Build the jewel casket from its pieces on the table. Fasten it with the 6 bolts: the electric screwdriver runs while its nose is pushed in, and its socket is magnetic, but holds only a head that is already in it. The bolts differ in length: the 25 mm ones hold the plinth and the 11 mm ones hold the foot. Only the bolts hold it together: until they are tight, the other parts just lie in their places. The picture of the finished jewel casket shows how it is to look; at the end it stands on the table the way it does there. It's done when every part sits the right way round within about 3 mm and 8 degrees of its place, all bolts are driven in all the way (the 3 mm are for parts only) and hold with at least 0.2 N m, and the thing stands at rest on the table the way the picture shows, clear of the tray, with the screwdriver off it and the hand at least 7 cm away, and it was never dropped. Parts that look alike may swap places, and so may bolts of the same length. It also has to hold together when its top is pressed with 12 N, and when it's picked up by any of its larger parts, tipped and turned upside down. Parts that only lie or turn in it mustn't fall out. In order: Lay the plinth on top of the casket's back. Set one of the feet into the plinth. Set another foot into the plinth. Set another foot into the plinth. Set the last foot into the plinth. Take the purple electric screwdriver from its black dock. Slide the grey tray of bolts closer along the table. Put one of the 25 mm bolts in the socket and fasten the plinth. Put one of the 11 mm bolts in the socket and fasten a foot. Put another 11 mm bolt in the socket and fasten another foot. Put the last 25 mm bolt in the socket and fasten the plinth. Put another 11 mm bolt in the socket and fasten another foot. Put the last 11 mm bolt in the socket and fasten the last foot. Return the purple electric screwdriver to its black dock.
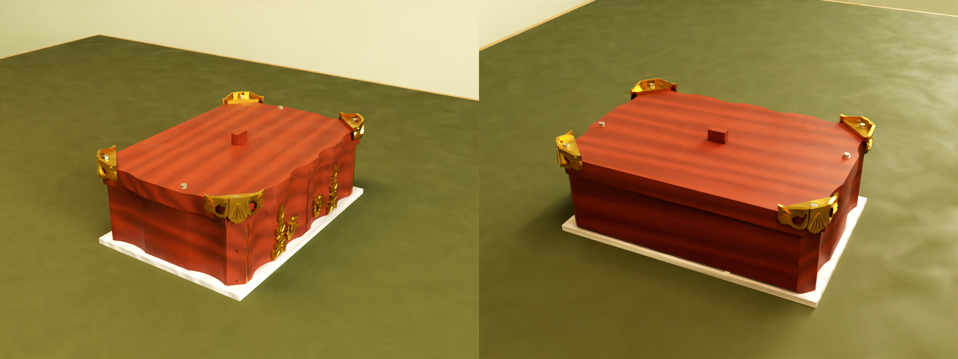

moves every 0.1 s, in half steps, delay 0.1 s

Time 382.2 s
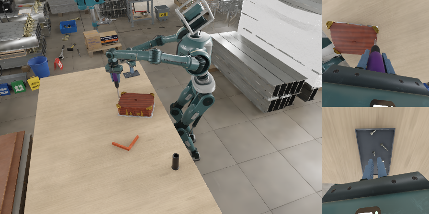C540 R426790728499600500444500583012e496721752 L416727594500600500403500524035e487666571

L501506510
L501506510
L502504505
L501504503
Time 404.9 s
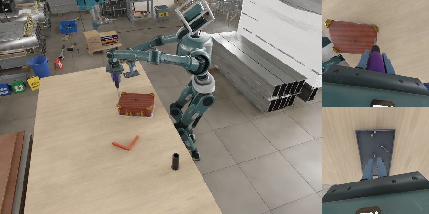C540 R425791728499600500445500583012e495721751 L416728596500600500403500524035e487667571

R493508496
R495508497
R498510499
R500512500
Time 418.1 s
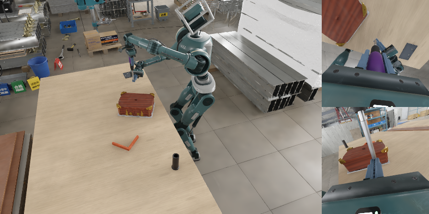C540 R438764651479512403402501521001e515750741 L438724652500600499463501593035e486662594

L503498499503540499500
L502498501500540500500
L502498501500536500500
L500500500501518498500
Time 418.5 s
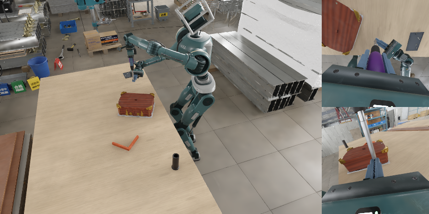C540 R438763651479512403402501521001e515750741 L439724652499600500491500600035e485663593

L500500500501498498500
hold
L502498501
hold
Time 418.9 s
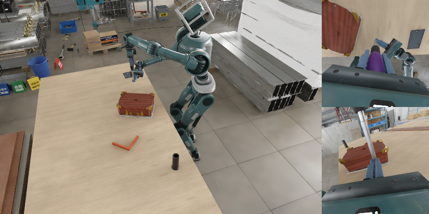C540 R438764651479512403402501521001e515750741 L438724652500600500494500600035e485664593

hold
hold
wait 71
R500500500500500500515
R500500500500500500509
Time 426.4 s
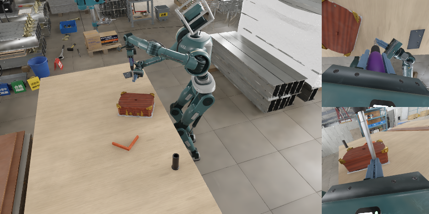C540 R438764651479512403402501521001e515750741 L438724652500600500494500600035e485664593

hold
hold
R501500507 L499490497
R504498525 L498470495499498502500
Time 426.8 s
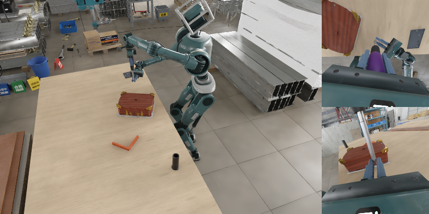C540 R438764651479512403402501521009e515750741 L439724652500600500494500600035e485664593

R506496550504502500503 L493458480499494502500
R501494572515512497500 L484460452500484500500
R492496587528522491500 L473474422500476500500
R483500594541530484500 L465484407500472500500e507490447
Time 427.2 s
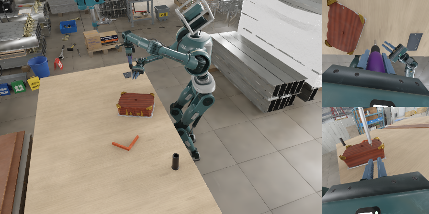C540 R438763663474520406404501527012e518747749 L436717645500600500486500599035e486661590

R481506595548534481500 L467492403500470500500
R481512598549538479500 L467496403500468500500
R484518597546538476500 L467504403500468500500
R484520597545540470500 L466508402500468500500
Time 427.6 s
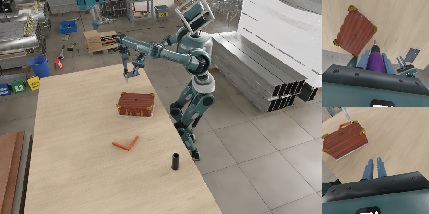C540 R435765683458554427414501550012e518728766 L429716624500600500464500593035e487660578

R484526597544540467500 L467512403500468500500
R486528598540540465500 L467514403500468500500e506512469
R488534599538540462500 L468518406498470499500
R489536600535540458500 L467522408498470499500
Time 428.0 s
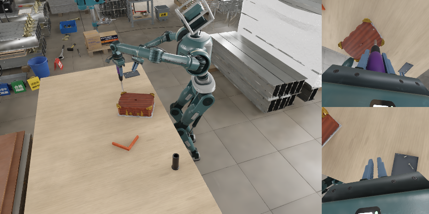C540 R432770704458582460432501573012e516718770 L421719603500600500443500582035e489663570

R493540597534538457500 L470530414500472500500
R496548597529536457500 L474534421499476502500
R497554586524534458500 L479530435499482502500
R499554571518528464500 L484524454500486500500
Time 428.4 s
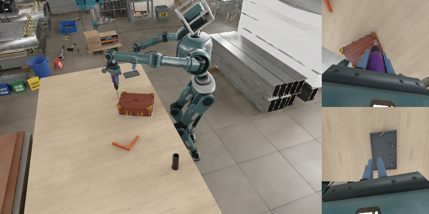C540 R431779725480597489455500589012e509718766 L415726586500600500428500570035e488669566

R501550556513522473500 L489518471500490500500
R499540538509514480500 L495508488
R501528523505510487500
R500514512
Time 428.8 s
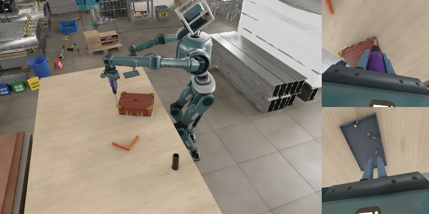C540 R430789735498600499468500595012e502721759 L413729580500600500425500566035e487673565

hold
hold
hold
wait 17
L502502501
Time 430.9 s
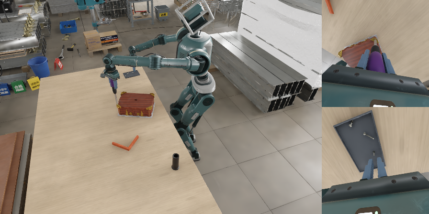C540 R431790736499600500469500595012e502721758 L413729580500600500425500566035e487672565

L504506505
L506508506
L504506505
L502504501
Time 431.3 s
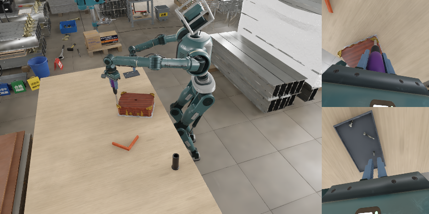C540 R431790736499600500469500595012e502721758 L414731581500600500425500566035e487673564

L500504500
L500504500
hold
hold
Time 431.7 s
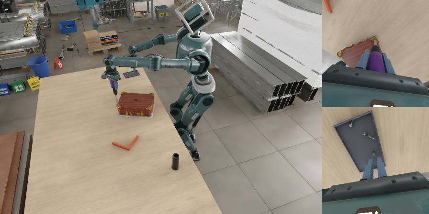C540 R431790736499600500469500595012e502721758 L414732581500600500425500566035e487673564

L500498500
L498500499
hold
L503498499
hold
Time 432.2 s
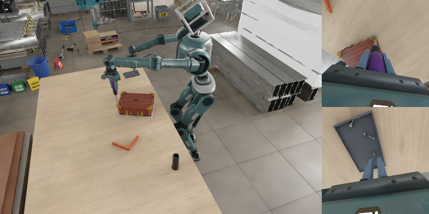C540 R431790736499600500469500595012e502721758 L414733581501600500425500566035e487674564

L503498502
L500498504
L496498502
L497498501
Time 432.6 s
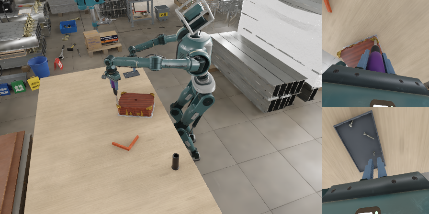C540 R431790736499600500469500595012e502721758 L414733581500600500425500566035e487673564

L500500500
L503502499
L501504498
L500508500
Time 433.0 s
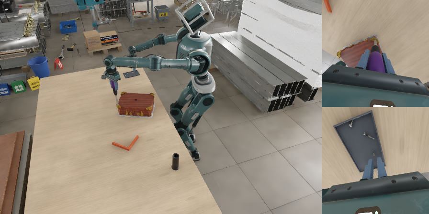C540 R431790736499600500469500595012e502721758 L414733581500600500425500566035e487674564

L500510500
hold
L500498500
hold
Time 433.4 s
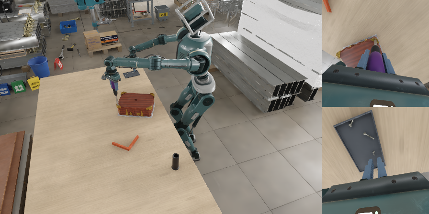C540 R431790736499600500469500595012e502721758 L414734581500600500425500566035e487674564

hold
hold
hold
hold
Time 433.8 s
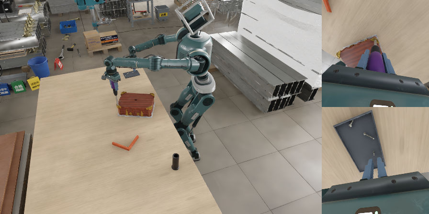C540 R431790736499600500469500595012e502721758 L414734581500600500425500566035e487674564

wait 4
L500502500
L500506500
L500510500
L500514500
hold
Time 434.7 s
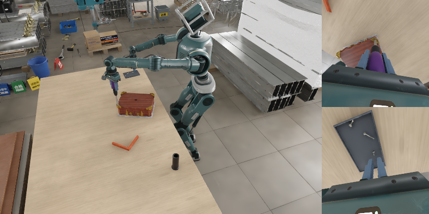C540 R431790736499600500469500595012e502721758 L414734581500600500425500566035e487674564

L500512500
hold
hold
hold
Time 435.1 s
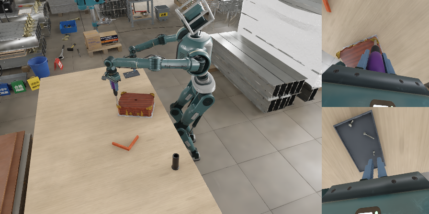C540 R431790736499600500469500595012e502721758 L414735581500600500425500566035e487674564

hold
hold
hold
L500512500
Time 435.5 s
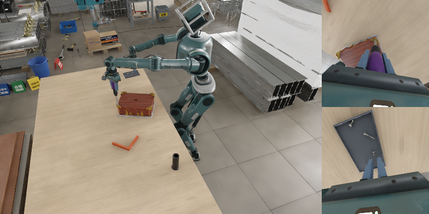C540 R431790736499600500469500595012e502721758 L414735581500600500425500566035e487674564

hold
hold
hold
hold
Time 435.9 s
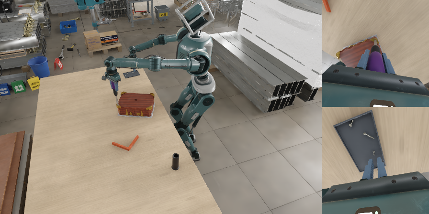C540 R431790736499600500469500595012e502721758 L414735581500600500425500566035e487674564

hold
hold
hold
hold
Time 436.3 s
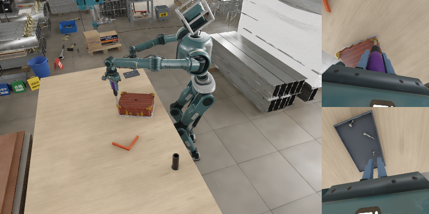C540 R431790736499600500469500595012e502721758 L414735581500600500425500566035e487675564

hold
hold
hold
L500512500
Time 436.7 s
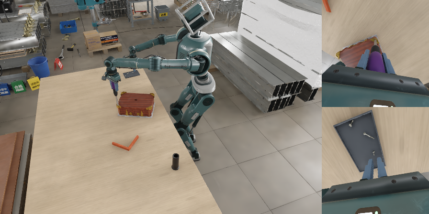C540 R431790736499600500469500595012e502721758 L414735581500600500425500566035e487675564

hold
hold
hold
hold
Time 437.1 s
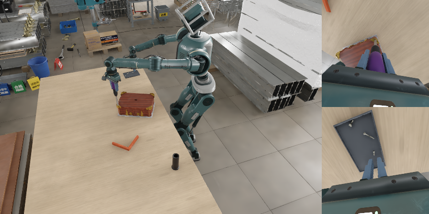C540 R431790736499600500469500595012e502721758 L414735581500600500425500566035e487675564

hold
hold
hold
L500512500
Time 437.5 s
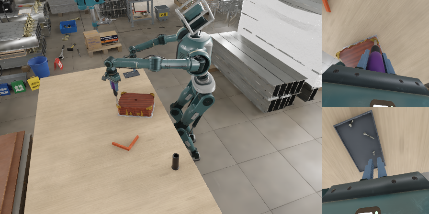C540 R431790736499600500469500595012e502721758 L414735581500600500425500566035e487675564

hold
hold
hold
hold
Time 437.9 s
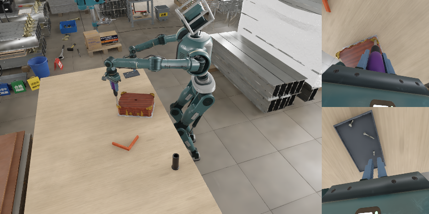C540 R431790736499600500469500595012e502721758 L414735581500600500425500566035e487675564

hold
hold
hold
hold
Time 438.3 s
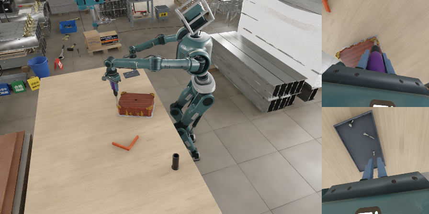C540 R431790736499600500469500595012e502721758 L414735581500600500425500566035e487675564

hold
hold
hold
hold
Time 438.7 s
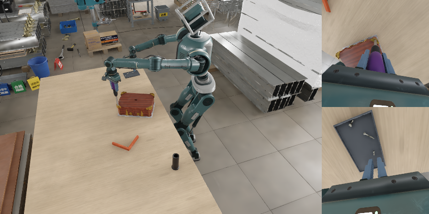C540 R431790736499600500469500595012e502721758 L414735581500600500425500566035e487675564

L500510500
hold
hold
hold
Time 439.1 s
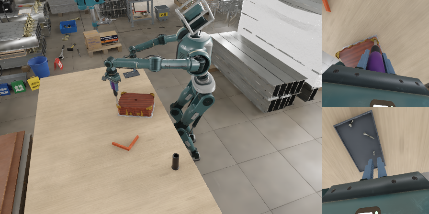C540 R431790736499600500469500595012e502721758 L414736581500600500424500565035e487675564

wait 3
L500504500
L500492500
L500478500
L500466500
